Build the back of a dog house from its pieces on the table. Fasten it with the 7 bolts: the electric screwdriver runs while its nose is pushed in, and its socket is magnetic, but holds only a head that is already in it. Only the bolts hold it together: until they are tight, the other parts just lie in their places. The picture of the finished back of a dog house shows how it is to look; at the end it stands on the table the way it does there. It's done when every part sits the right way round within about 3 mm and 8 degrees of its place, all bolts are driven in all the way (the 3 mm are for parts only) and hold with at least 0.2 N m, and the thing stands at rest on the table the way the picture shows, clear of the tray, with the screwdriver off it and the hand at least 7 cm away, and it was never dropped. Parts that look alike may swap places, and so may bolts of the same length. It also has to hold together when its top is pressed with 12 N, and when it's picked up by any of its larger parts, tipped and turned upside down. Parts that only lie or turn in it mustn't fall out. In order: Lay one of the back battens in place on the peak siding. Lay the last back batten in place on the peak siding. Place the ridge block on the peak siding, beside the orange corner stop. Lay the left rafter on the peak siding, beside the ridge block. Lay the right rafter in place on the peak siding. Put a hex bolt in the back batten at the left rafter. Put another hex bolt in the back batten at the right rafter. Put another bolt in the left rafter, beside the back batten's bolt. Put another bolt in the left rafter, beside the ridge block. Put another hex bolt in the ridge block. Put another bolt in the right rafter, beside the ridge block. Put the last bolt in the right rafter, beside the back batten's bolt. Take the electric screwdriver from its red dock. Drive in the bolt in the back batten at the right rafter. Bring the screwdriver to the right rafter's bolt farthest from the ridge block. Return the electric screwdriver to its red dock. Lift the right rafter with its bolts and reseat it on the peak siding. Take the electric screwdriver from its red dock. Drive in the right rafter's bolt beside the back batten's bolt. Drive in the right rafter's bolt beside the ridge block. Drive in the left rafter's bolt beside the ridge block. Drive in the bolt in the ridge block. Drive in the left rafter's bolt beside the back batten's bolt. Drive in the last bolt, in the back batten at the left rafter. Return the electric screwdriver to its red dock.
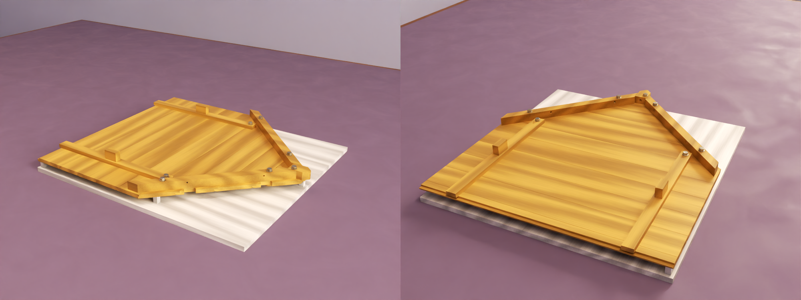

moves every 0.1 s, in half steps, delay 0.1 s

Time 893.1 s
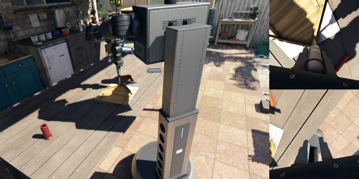C531 R544632592500600500592500538026e597540607 L456652580500600500457500590032e424556536

hold
hold
hold
hold
L500508498
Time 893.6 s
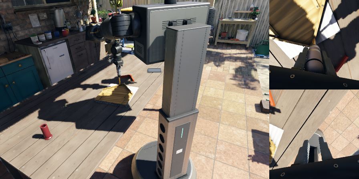C531 R544632592500600500592500538026e597540607 L456652580500600500456500590032e424556536

hold
hold
hold
L500508498
hold
hold
hold
L500510498
hold
hold
hold
L500510498
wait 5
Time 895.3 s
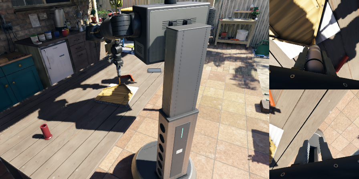C531 R544632592500600500592500538026e597540607 L456653580500600500457500590032e424557536

hold
hold
L500506498
L500500498
L500496496502500498500
L500498490506500500500
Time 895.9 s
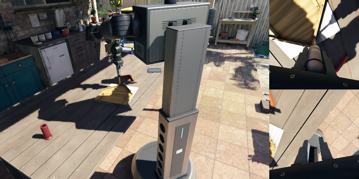C531 R544632592500600500592500538026e597540607 L456652580500600500457500590032e424556536

L502500484512500500500
L502502478518500500500
L502502476522500500500
L502504472524500500500
L502506470526500498500
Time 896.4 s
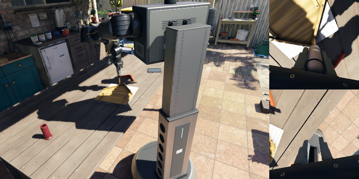C531 R544632592500600500592500538026e597540607 L457652576499599515457486589032e416558529

L502508470526500498500
L504508470524500500500
L504508472522502500500
L502506476518502500500
L502504482512502498500e482510466
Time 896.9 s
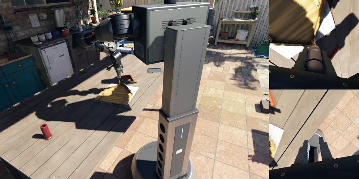C531 R543632592500600500592500538026e597540607 L457653569498592539457464583032e406564514

L502500488510500498500
L500496494
L500494496
hold
hold
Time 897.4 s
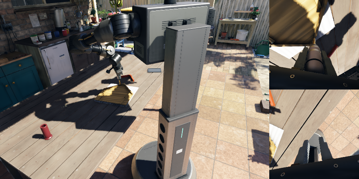C531 R544632592500600500592500538026e597540607 L457654566499589546457459580032e403566508

L500498500502500500500
hold
hold
hold
hold
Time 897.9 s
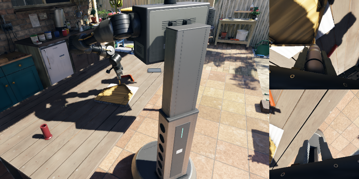C531 R544632592500600500592500538026e597540607 L457653566499589546457458580032e403566508

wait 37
L500494500
L502482502
L508470506494502500500
L520466514482504500500
L530470524470504502500
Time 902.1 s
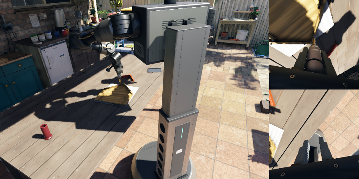C531 R543632592500600500592500538026e597540607 L458650567500590544458461582032e403564510

L542480532460504502500
L546486534454504502500
L542486530456504502500
L532486524464502500500
L520494514476500500500
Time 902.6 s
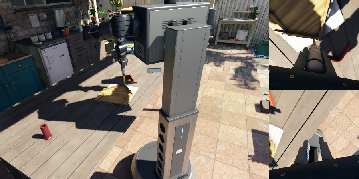C531 R544632592500600500592500538026e597540607 L468646574500600509461492592032e420555533

L510500506486500500500
L504500502
hold
hold
L502498500
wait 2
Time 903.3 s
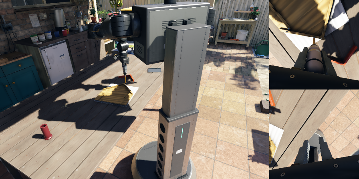C531 R544632592500600500592500538026e597540607 L470645576501600500461500592032e427554539

hold
hold
hold
L500498500
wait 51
L498500500
L494506500
L492512498
L494512498
L498508500
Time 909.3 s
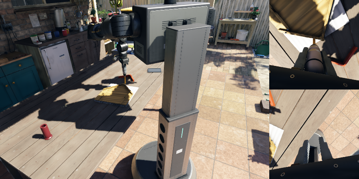C531 R544632592500600500592500538026e597540607 L469647576501600500461500592032e427555539

L500504502
L502502500
L502502500
L500502500
L500502498
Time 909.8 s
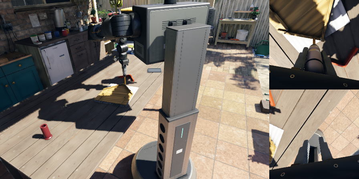C531 R544632592500600500592500538026e597540607 L469649576501600500461500592032e427556539

hold
L500500498
hold
hold
hold
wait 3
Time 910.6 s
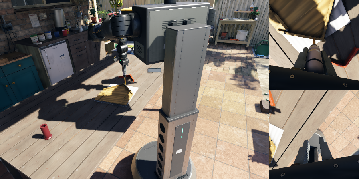C531 R544632592500600500592500538026e597540607 L469649576501600500461500592032e427556538

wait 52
L500498500
L500494500e502490504
L500492500
L502490500
L502492498
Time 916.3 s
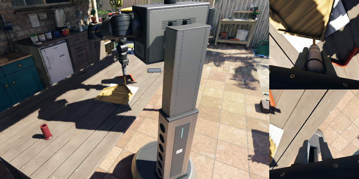C531 R543632592500600500592500538026e597540607 L469649576501600501461500592032e427555539

L502492500
hold
hold
hold
hold
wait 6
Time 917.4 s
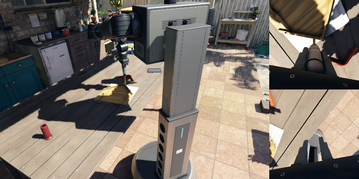C531 R544632592500600500592500538026e597540607 L469648576501600500461500592032e427554539

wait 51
L500500500
L500504500
L500506500
L498506502
hold
L500502500
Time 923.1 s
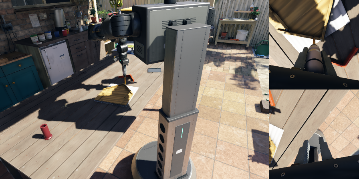C531 R544632592500600500592500538026e597540607 L469649576501600500461500592032e428555539

L502502498
L500500496
L498500496
hold
hold
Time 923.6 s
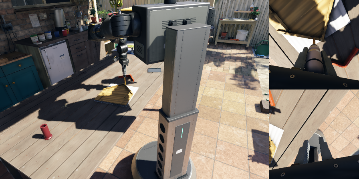C531 R544632592500600500592500538026e597540607 L469650576501600500461500592032e427556539

hold
hold
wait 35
L500500500
L500502500
L500504500
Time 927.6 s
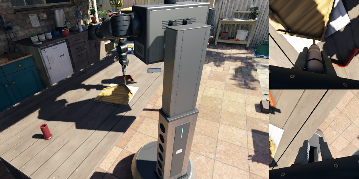C531 R544632592500600500592500538026e597540607 L469650576501600500461500592032e427556539

L500506500
L500508500
hold
hold
hold
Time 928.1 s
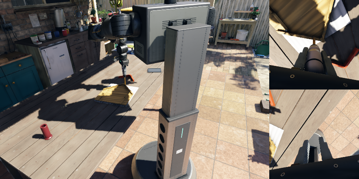C531 R544632592500600500592500538026e597540607 L469650576501600500461500592032e428556539

hold
hold
hold
L500506498
hold
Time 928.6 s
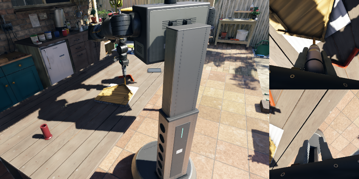C531 R544632592500600500592500538026e597540607 L469650576501600500461500592032e428556539

L500508498
hold
hold
hold
hold
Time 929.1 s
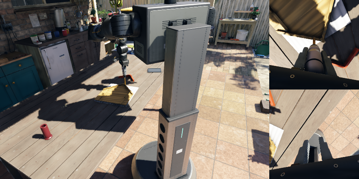C531 R544632592500600500592500538026e597540607 L469651576501600501461500592032e428556538

L500506500
hold
hold
L500508500
hold
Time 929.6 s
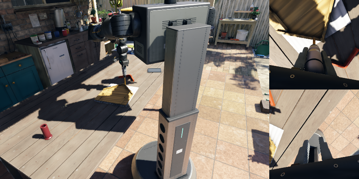C531 R544632592500600500592500538026e597540607 L469651576501600500461500592032e428556539

hold
hold
hold
hold
hold
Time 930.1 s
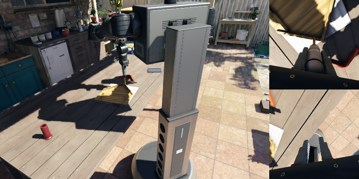C531 R544632592500600500592500538026e597540607 L469651576501600500461500592032e428557539

hold
hold
hold
hold
hold
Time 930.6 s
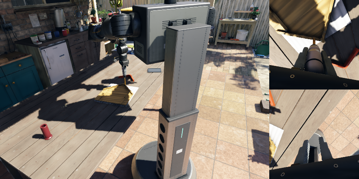C531 R544632592500600500592500538026e597540607 L469651576501600500461500592032e428557539

hold
L500506500
hold
hold
L500506500
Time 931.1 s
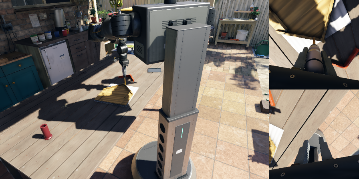C531 R544632592500600500592500538026e597540607 L469651576501600500461500592032e428557539

hold
hold
hold
L500506500
hold
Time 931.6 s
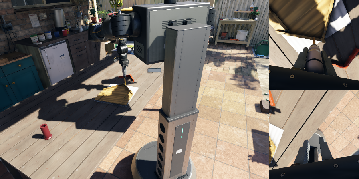C531 R544632592500600500592500538026e597540607 L469651576501600500461500592032e428557539

hold
hold
L500508500
hold
hold
